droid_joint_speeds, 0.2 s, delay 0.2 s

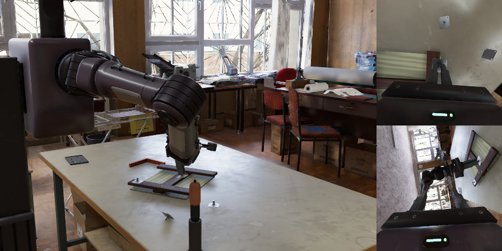R joints 72 74 -119 122 25 21 -26, 437 -77 324, 42 91 -3, -8 0 -100, 63. L joints 86 25 -118 74 -49 7 -97, 564 111 116, 8 -19 -98, -86 -51 3, 9. Torso joints 818. Base. Camera -292 -1245 651, 54 82 -21, 84 -55 0

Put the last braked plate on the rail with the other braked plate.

[0.00, -0.01, 0.00, 0.00, 0.00, -0.01, 0.00, 0.43, -0.19, -0.30, -0.14, -0.51, -0.01, 0.10, -0.08, 1.00, 0.000, 0.000, 0.000, 0.00]
